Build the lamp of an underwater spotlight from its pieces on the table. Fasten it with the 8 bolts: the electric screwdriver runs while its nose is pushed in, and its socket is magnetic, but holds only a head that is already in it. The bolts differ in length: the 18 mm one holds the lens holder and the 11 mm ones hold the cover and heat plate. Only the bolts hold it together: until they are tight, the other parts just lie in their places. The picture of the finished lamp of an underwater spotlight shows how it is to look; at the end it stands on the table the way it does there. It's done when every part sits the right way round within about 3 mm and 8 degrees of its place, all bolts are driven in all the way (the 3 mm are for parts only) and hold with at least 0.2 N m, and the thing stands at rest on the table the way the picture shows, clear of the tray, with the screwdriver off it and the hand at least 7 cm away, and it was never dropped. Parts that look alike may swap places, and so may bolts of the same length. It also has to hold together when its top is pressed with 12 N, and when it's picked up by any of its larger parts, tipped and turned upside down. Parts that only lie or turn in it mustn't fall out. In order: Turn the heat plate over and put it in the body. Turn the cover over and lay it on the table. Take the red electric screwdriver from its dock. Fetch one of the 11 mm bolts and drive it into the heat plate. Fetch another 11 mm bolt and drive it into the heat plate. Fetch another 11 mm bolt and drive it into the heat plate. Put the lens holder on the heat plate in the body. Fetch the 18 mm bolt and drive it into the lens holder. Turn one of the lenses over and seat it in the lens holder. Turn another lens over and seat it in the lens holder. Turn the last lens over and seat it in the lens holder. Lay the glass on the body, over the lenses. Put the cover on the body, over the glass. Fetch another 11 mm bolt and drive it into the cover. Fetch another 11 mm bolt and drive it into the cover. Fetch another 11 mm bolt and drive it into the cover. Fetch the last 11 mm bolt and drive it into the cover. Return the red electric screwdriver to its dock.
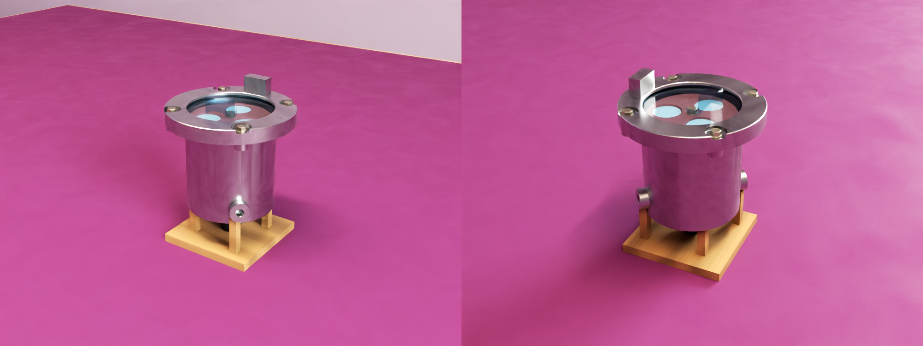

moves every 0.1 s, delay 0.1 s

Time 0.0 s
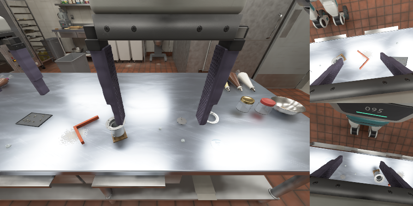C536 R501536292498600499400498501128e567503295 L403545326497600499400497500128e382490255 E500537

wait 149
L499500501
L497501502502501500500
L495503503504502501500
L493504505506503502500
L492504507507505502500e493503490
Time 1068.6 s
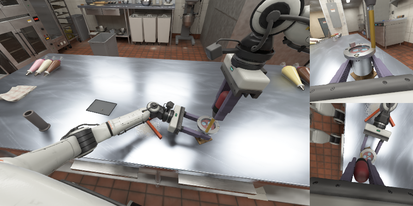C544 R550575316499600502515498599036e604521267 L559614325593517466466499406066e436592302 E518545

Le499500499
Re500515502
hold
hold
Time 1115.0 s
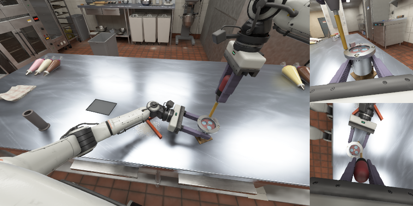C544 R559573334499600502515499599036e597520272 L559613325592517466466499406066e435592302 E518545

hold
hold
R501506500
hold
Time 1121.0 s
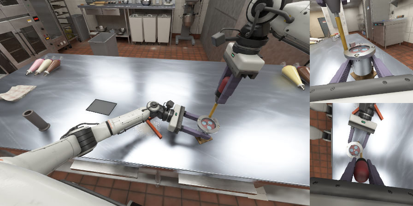C544 R559574334499600502515498599036e597526273 L559613325592517466466498406066e435592302 E518545

hold
hold
hold
hold
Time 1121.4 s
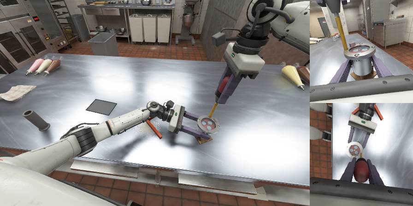C544 R559574334499600502515498599036e597527273 L559613325592517466466498406066e435592302 E518545

hold
R501506500 L500501501
R500503500500497500500 L500503501
R500499500500495500500e500494499 L500505500
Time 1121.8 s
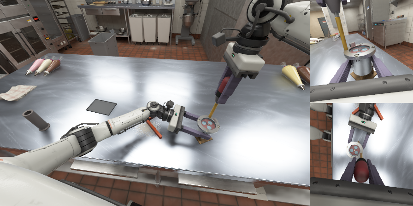C544 R559574334499600502515498599036e597527273 L559613325592517466466498406066e435592302 E518545

R500498500 L500508500
R501498500499498500500e500493499 L500510500
R501496501 L500511500
R501494501
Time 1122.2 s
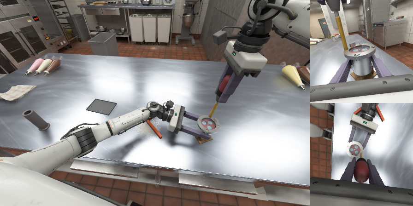C544 R559573334499600502510498600036e597524273 L559613325593515466465499406066e436592302 E518545

R501494501
R501495501
hold
hold
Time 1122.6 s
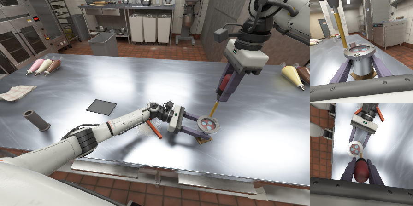C544 R560571334499600502509499600036e596523273 L559614325593515466465499406066e436592302 E518545

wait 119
L500511500501499502520
R500495501 L500507500
R500489500e498489498 L500502500
R500482500e497482497 L500501499
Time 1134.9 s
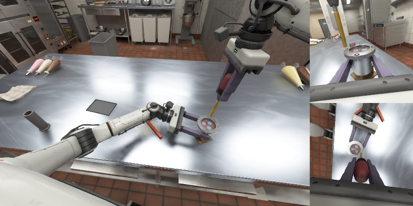C544 R560570334499600501509499600036e596523273 L559614325593515466466499406066e436592302 E518545

R500476501
R500477501e494484498 L496499501
R500483500 L490499503500500500500
R499490500 L482496506
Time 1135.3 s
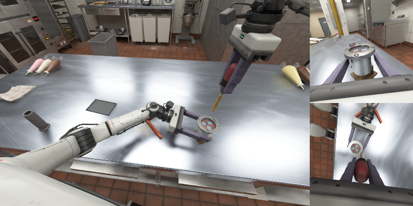C544 R559561334499600501509499600036e594515272 L558613325593517467466499406086e434592302 E518545

L474495508
L471494509
L471495509
L475495506501500503500
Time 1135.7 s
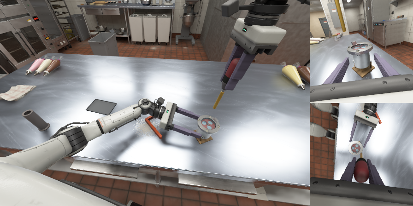C544 R559559334499600501509499600036e593513272 L548611329593517467466499406086e426591302 E518545

L480495502502500507500
L475493500504501512500
L465491500506501518500
L457490501507500522500
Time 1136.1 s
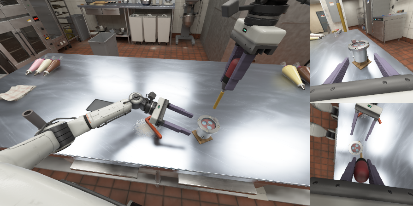C544 R559559334499600501509499600036e593513272 L537608330590528467467499406086e416585304 E518545

L452489501508500524500
L450489501508501524500
L450488502507501524500
L449488502507501525500
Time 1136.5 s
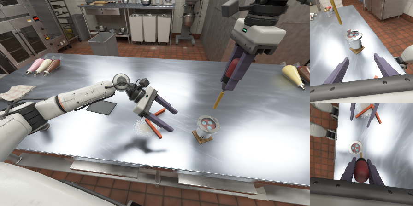C544 R559559334499600501509499600036e593513272 L516603331575561474468499405086e401567309 E518545

L449488503508501526500e489465506
Re501497498 L448488502508501525500
L448488501507501525500
L447488501507501524500
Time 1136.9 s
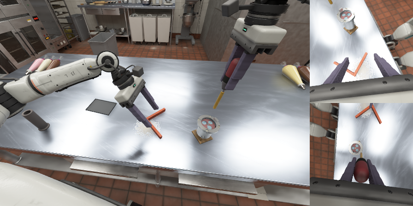C544 R559559334499600501509499600036e593513272 L494598332547587483468498405086e394551310 E518545

L447487503507501523500
L449486503506500521500
L454486502505500518500
L464488501504501514500
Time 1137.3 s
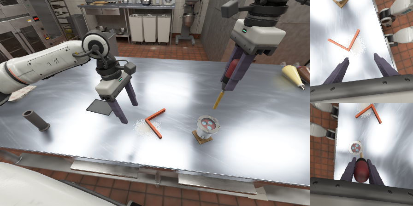C544 R559559334499600501509499600036e593513272 L471593334516599494470499405086e391543309 E518545

L477491500502501510500
L488495500501501506500
hold
hold
